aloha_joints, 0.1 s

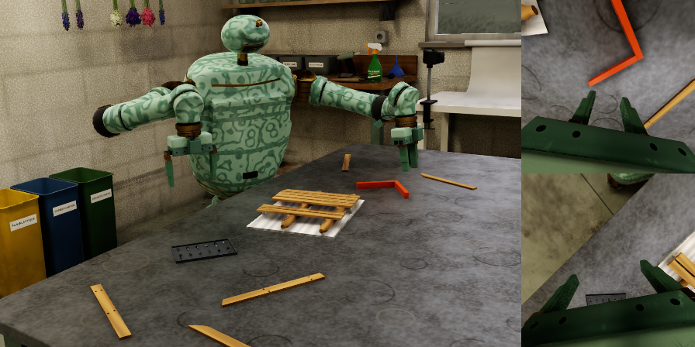R joints 97 60 -69 102 135 -130 87, 532 -339 891, 0 0 -100, 0 100 0, 110. L joints 85 42 -53 83 110 -128 -82, 635 319 850, 14 3 -99, -37 93 -2, 44. Torso joints 177. Base. Camera 1982 -824 1314, -87 41 -26, 44 90 -4
[1.475, 0.742, -0.934, 1.445, 1.920, -2.234, -1.433, 0.40, 1.692, 1.053, -1.200, 1.780, 2.357, -2.270, 1.525, 1.00, 0.177, 0.000, 0.000, 0.000]

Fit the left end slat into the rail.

[1.431, 0.806, -0.857, 1.391, 1.865, -2.188, -1.660, 0.40, 1.692, 1.053, -1.201, 1.780, 2.357, -2.270, 1.526, 1.00, 0.177, 0.000, 0.000, 0.000]
